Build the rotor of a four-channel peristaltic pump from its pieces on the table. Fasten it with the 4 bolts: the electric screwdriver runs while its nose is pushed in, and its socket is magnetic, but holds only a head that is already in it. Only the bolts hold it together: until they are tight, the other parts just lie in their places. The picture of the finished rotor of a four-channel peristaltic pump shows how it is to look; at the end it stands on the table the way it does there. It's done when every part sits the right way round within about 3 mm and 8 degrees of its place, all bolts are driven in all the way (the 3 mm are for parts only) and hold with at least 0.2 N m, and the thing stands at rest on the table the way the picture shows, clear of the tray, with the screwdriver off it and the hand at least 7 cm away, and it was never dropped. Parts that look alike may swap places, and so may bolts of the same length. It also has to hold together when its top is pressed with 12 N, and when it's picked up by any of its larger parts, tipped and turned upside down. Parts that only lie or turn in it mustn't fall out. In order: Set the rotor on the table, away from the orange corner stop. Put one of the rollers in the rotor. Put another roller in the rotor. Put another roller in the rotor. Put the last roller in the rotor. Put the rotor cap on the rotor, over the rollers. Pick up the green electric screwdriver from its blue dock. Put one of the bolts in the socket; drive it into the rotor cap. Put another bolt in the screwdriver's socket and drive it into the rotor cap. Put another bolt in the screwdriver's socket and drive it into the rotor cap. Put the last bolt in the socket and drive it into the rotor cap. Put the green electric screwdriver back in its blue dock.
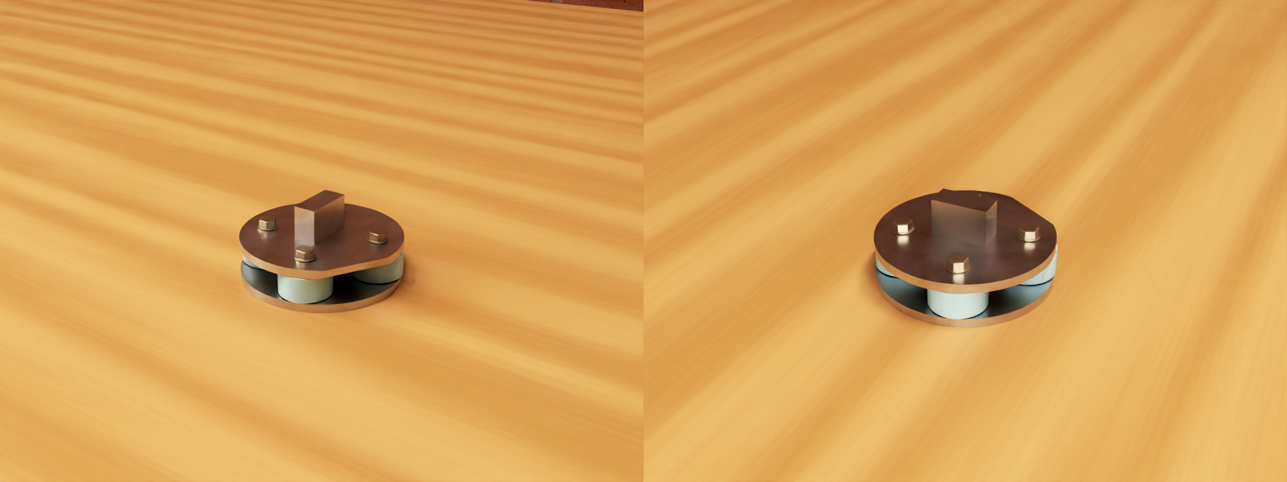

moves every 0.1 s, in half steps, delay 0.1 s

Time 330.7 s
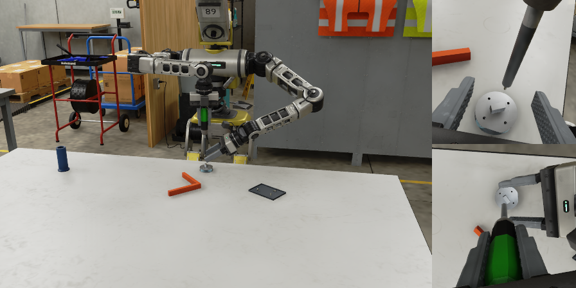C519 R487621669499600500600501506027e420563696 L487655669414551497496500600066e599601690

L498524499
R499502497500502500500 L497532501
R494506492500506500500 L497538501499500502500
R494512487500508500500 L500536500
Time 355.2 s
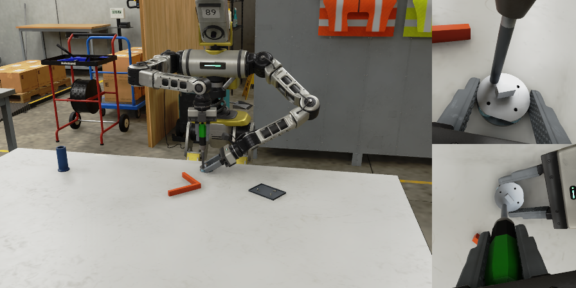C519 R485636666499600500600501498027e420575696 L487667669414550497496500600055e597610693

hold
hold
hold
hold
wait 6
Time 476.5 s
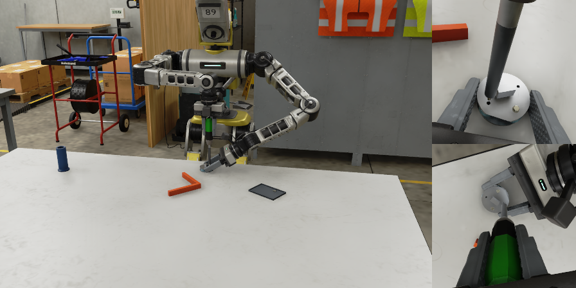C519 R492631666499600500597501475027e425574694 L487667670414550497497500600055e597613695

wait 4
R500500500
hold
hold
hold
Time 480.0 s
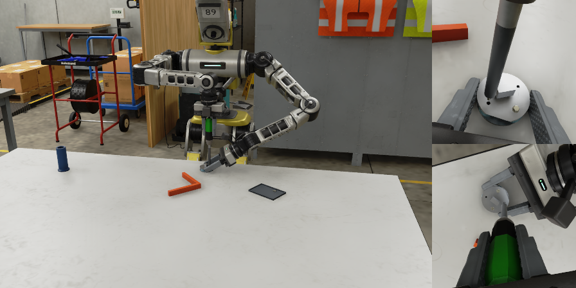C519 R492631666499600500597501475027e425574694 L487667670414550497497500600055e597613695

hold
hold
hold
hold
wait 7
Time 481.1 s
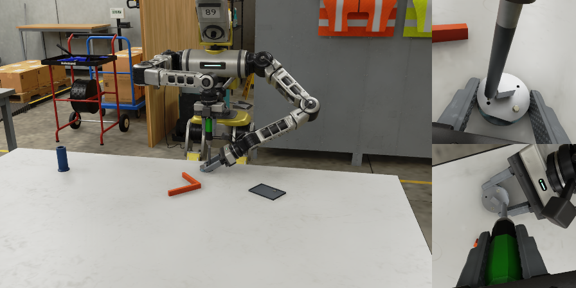C519 R492631666499600500597501475027e425574694 L487667670414550497497500600055e597613695

R499500502
R499502502
R499504502
R502504501
R502504501
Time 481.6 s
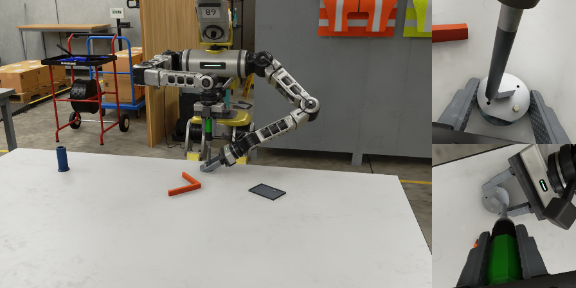C519 R492631667499600500597501475027e425574694 L487667670414550497497500600055e597613695

R500506500
R500506500
R500504500
R499502502
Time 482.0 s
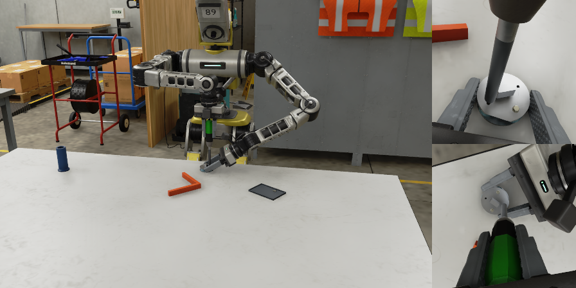C519 R492633667499600500597501475027e425575694 L487667670414550497497500600055e597613695

hold
hold
R500500500
hold
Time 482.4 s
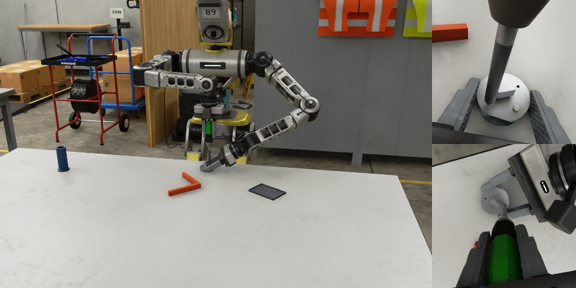C519 R492633667499600500597500475027e425575694 L487667670414550497497500600055e597613695

hold
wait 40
R500506500
R500514500
R500518500
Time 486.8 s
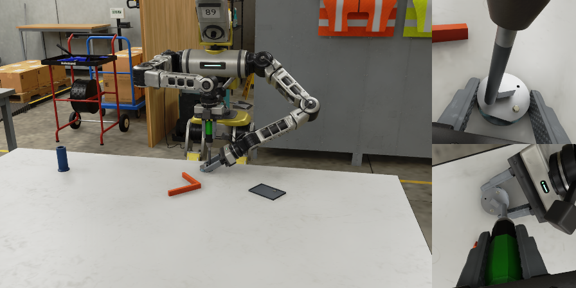C519 R492634667499600500597501475027e425575694 L487667670414550497497500600055e597613695

R500520500
hold
hold
hold
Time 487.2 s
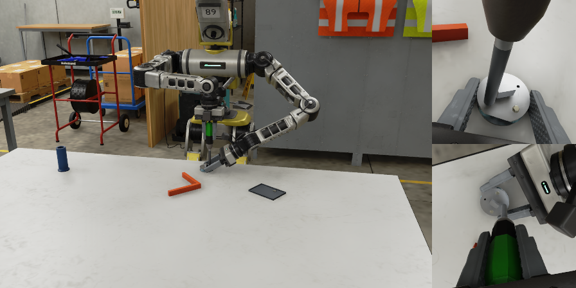C519 R492635667499600500597501475027e426576694 L487667670413550497497500600055e597613695

hold
hold
hold
hold
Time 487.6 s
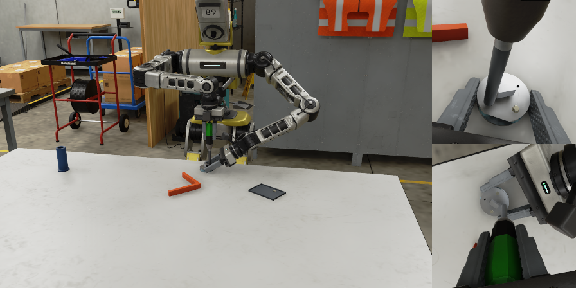C519 R492635667499600500597501475027e426576694 L487667670413550497497500600055e597613695

hold
R497514501
hold
hold
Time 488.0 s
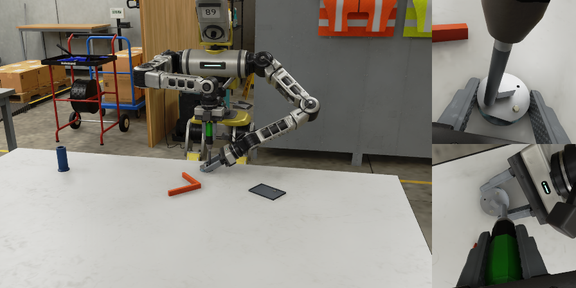C519 R492635667499600500597501475027e425576694 L487667670413550497497500600055e597613695

R500514500
hold
hold
hold
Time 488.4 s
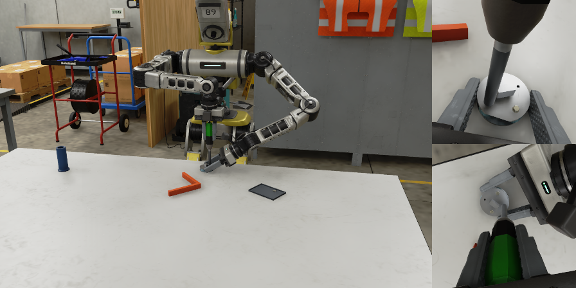C519 R492635667499600500597501475027e426576694 L487667670413550497497500600055e597613695

R497514501
hold
hold
R500514500
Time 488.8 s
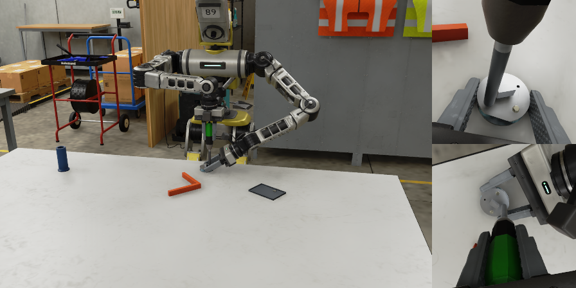C519 R492635667499600499597500475027e425576694 L487667670413550497497500600055e597613695

hold
hold
R497516501
hold
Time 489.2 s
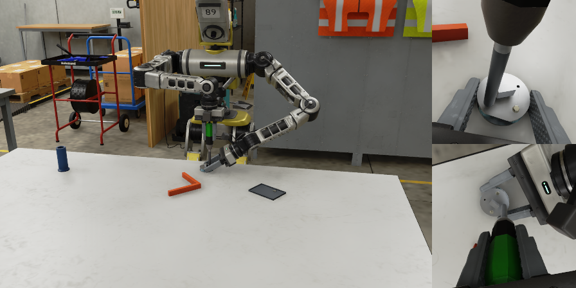C519 R492636667499600500597501475027e425576694 L487667670414550497497500600055e597613695

R500514500
R500514500
hold
hold
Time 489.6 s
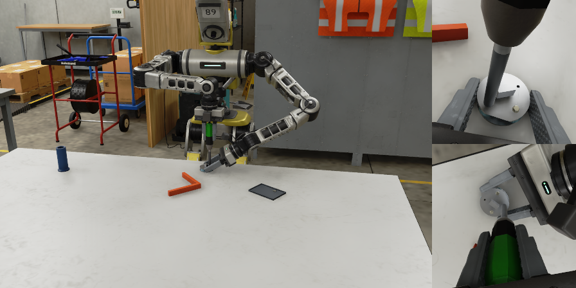C519 R492636667499600500597501475027e426576694 L487667670413550497497500600055e597613695

hold
hold
hold
hold
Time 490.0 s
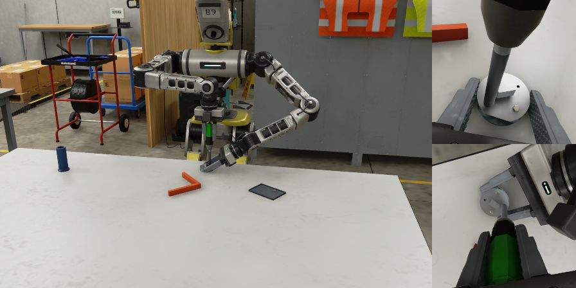C519 R492636667499600500597501475027e426576694 L487667670414550497497500600055e597613695

hold
hold
hold
hold
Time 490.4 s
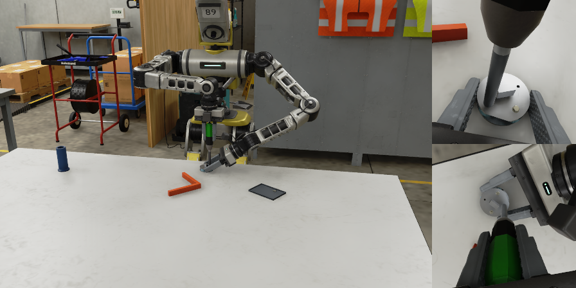C519 R492636667499600500597501476027e425576694 L487667670414550498497500600055e597613695

hold
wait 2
R499514502
hold
R498516499
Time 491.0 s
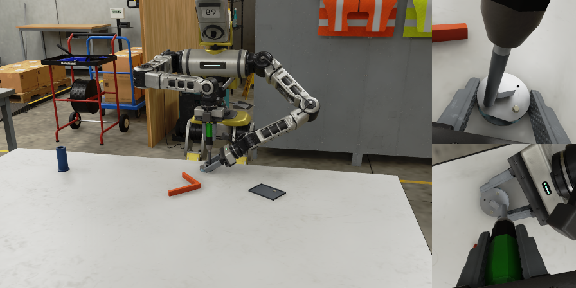C519 R492636667499600499597501475027e425576694 L487667670414550497497500600055e597613695

hold
hold
hold
hold
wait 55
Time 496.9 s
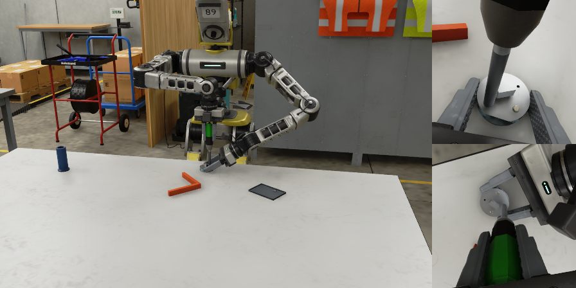C519 R492636667499600500597501475027e425577694 L487667670414550497497500600055e597613695

hold
hold
hold
hold
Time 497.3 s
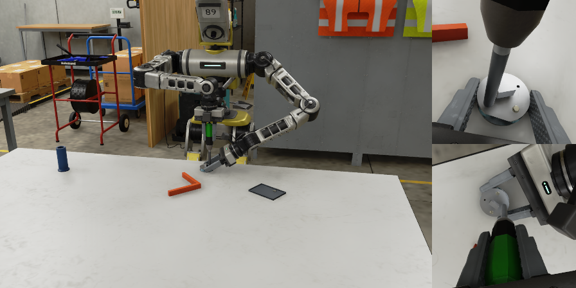C519 R492636667499600500597501475027e425577694 L487667670414550497497500600055e597613695

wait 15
R499514502
R499512502
R500506500
R498496499
R498484499
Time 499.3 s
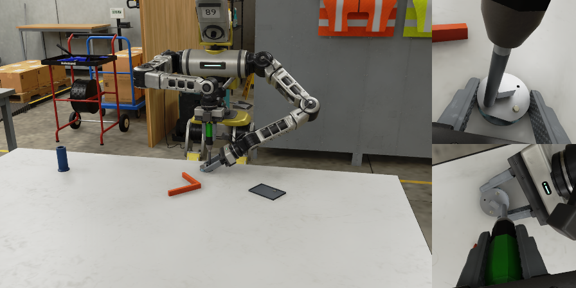C519 R492635667499600500597501475027e425576694 L487667670414550497497500600055e597613695

R498478499
R500470500 L501502498500500500514
R499478502 L500500500500500500511
hold
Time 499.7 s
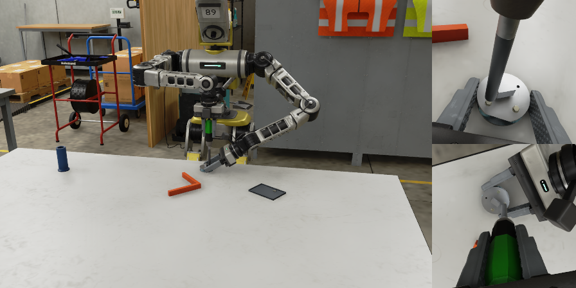C519 R492631667499600500597501475027e425574694 L487667670413550497497501600069e597613695

R500494500 L504498501
R500490500 L508494501
R499482504 L516486501
R492476510 L525476500
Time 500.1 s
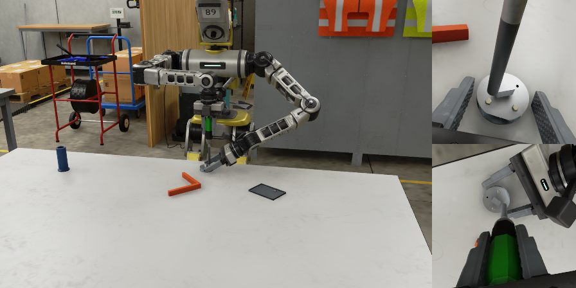C519 R492630667499600500597501475027e425573694 L488666670414550497497500600066e598612695

R486472518 L539466502
R479468527 L552462502500500500492
R473466531 L558466498505496497500
R469466536 L559472488513492494482
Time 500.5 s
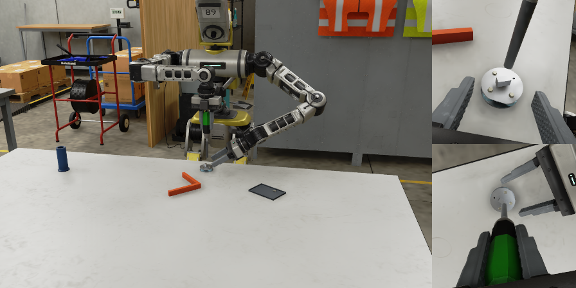C519 R488623671499600499597500475027e419569696 L497659670414551497496500600058e608604700

R470472534500500500500 L554482476525486489500
R476474528 L549494467535478484483
R482482522 L545504460542472480500
R487488515 L542508455547470480491
